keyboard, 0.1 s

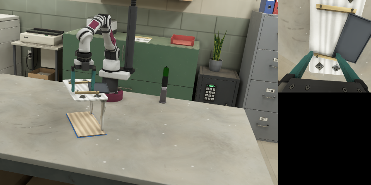R -222 459 1349, -1 100 0, 91 0 41, 80. Camera 669, 3 32 95, 100 -9 0

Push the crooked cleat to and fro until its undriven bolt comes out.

> r4
